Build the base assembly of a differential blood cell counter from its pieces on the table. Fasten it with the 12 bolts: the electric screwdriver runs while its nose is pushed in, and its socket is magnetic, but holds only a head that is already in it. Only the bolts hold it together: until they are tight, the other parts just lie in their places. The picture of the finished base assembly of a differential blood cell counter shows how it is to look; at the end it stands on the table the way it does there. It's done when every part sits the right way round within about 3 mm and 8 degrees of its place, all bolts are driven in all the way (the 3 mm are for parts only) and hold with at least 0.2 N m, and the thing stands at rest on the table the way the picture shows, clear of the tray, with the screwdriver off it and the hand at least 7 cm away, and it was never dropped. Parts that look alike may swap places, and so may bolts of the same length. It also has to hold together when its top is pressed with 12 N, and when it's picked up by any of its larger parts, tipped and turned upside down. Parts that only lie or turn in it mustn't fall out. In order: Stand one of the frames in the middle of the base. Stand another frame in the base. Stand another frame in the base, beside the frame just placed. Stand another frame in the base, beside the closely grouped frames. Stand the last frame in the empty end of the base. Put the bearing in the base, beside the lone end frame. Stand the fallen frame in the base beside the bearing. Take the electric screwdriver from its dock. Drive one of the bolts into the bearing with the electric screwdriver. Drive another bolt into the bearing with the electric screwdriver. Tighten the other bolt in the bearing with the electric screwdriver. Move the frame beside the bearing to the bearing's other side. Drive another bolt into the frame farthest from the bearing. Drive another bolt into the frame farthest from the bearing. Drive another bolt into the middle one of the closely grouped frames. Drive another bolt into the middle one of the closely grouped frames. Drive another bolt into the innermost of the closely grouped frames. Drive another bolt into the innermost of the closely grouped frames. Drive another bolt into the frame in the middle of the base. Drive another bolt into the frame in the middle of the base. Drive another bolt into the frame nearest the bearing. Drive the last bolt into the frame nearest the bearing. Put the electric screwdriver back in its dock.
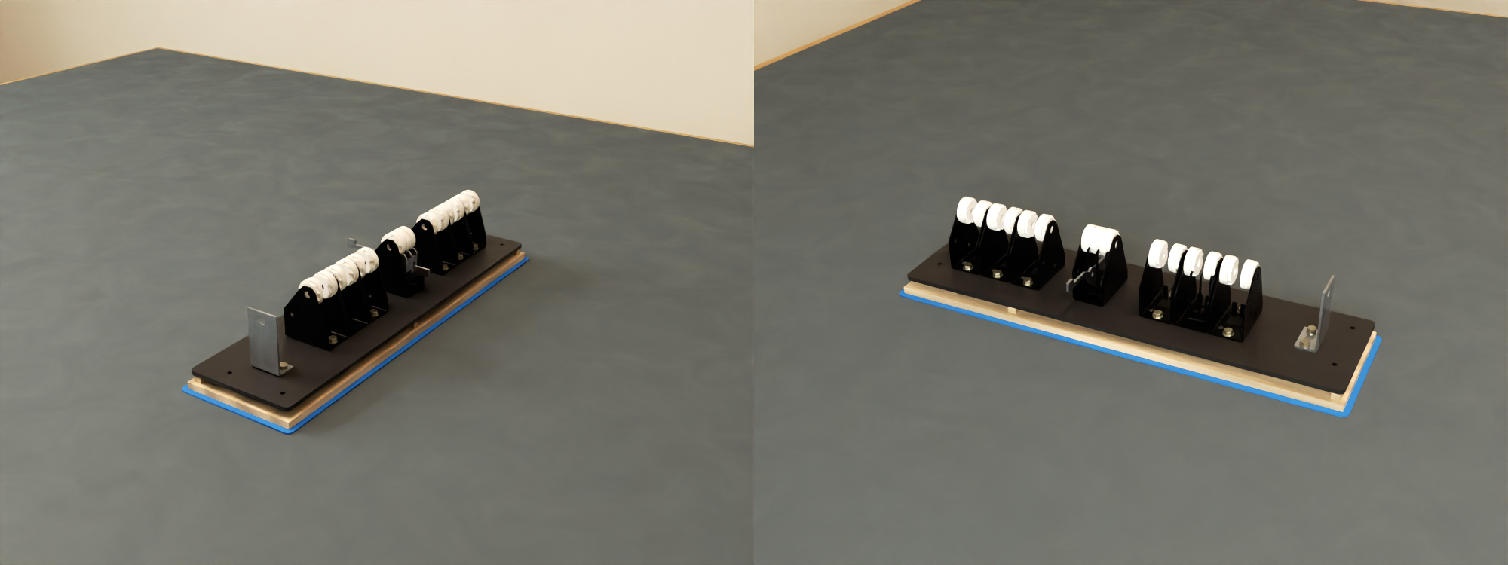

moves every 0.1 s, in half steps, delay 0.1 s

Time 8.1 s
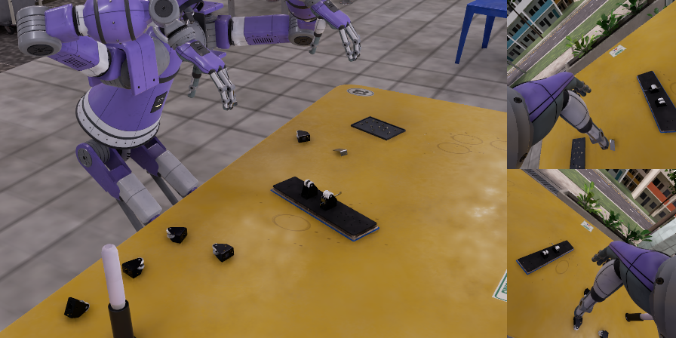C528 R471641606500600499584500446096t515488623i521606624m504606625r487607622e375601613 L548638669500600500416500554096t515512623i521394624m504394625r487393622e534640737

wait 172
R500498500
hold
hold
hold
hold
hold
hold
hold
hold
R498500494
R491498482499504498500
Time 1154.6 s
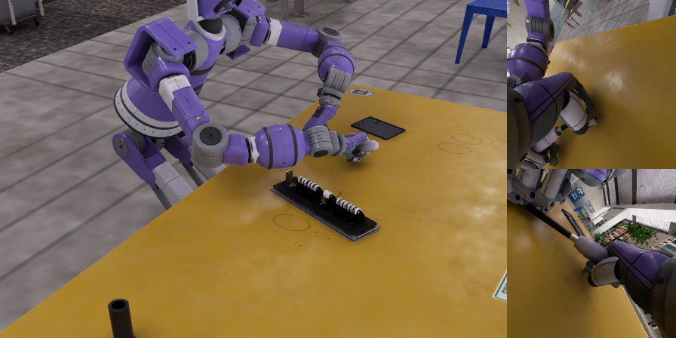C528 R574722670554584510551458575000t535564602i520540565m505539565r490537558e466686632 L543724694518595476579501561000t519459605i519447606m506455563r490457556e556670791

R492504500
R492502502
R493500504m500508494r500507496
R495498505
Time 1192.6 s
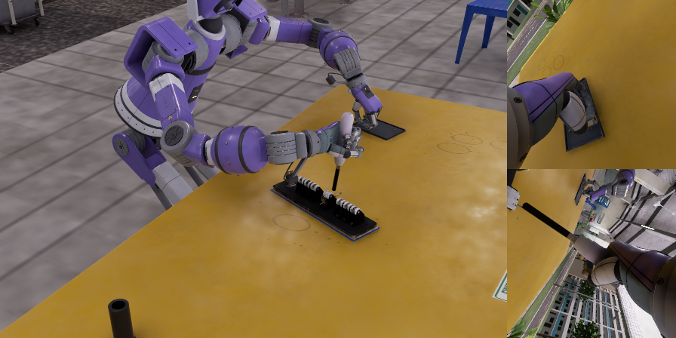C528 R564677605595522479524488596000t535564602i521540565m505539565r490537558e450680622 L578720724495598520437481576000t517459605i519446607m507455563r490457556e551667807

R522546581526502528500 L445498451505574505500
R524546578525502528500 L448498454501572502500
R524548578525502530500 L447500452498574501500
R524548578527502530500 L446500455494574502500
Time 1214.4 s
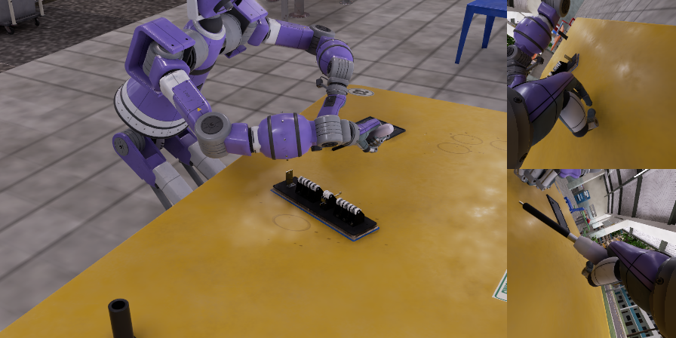C528 R580699646572570499537464586000t535564602i520540565m506539565r490538558e466678628 L557719708518597485544506590001t518465606i518441608m507457572r490459562e549670808

R449440450471488462500 L568494566501434512500m499500502r500501504
R448442448471488462500 L569496568501432512500m499499502
R448442448469488463500 L567498569499432513500m500499502
R450440447469488463500m499508495 L571494568499432513500
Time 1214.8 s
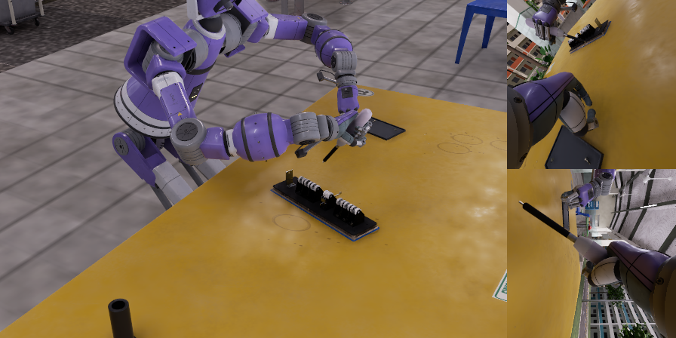C528 R569686635588547492521476595000t535564602i520540565m506539565r490538558e452679623 L571718722514599493497507600001t518465606i518441608m506457574r490460566e544664819

R450442445469488463500 L571494570502432514500
R450442445469488463500 L573494569502432514500
R450446447470490465500 L571496570501434512500
R455458450473490468500 L566496567501436512500
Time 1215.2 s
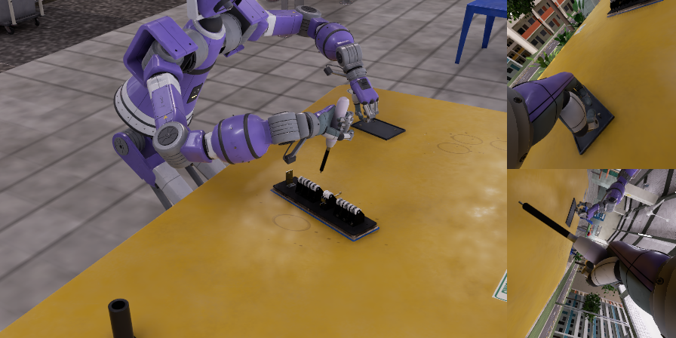C528 R559673624598520492509495599000t535564602i520540565m505539565r490538558e443680621 L586717736506600499451504587001t518465606i518441608m507456574r490460566e540659825

R464480460478492473500m500508494r499507495 L557498557501444510500
R480512474487494485500 L540504541500460506500
R493536490 L523508523501478504500
R499540498500500500500 L509506510
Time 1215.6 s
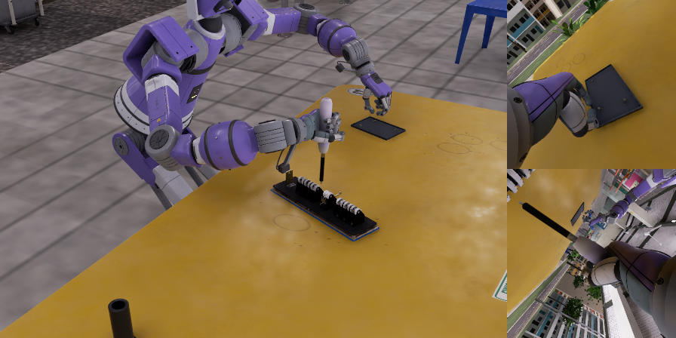C528 R554673618600507496504505600000t535564602i520540565m505539565r490538558e441683622 L594718745500600500427500568001t518465606i518441608m507456574r490460566e539658826

R500532500 L502502501500498500500
R500516500
hold
hold
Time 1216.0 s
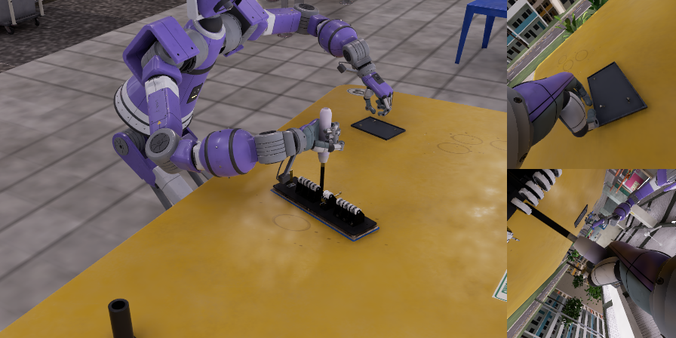C528 R554677618600506495505504600000t535564602i520540565m505539565r490538558e440685623 L595718746500600500426500568001t518465606i518441608m507456574r490460566e539659826

Rm501508495
hold
hold
hold
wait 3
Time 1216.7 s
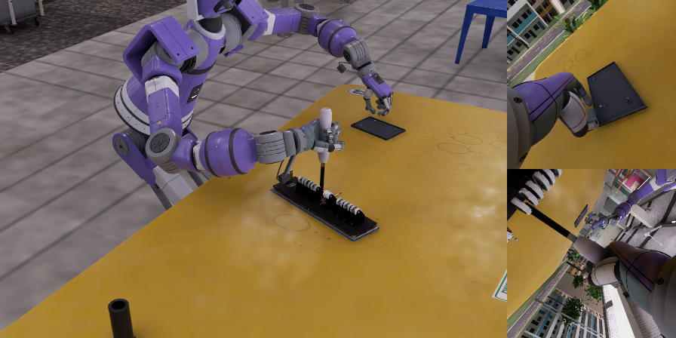C528 R554677618600506495505504600000t535564602i520540565m506539565r490538558e440684623 L595718746500600500426500568001t518465606i518441608m507456574r490460566e539659826

Rm499508494
hold
hold
hold
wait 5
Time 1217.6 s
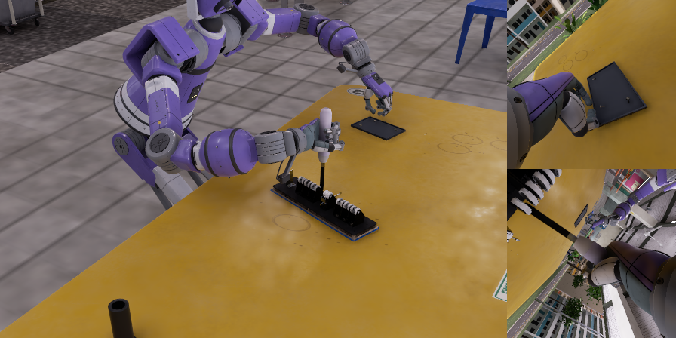C528 R554677618600506495505504600000t535564602i520540565m505539565r490538558e440684623 L595718746500600500426500568001t518465606i518441608m507456574r490460566e539659826

hold
hold
Rm501508495
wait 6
Rm499508494
hold
hold
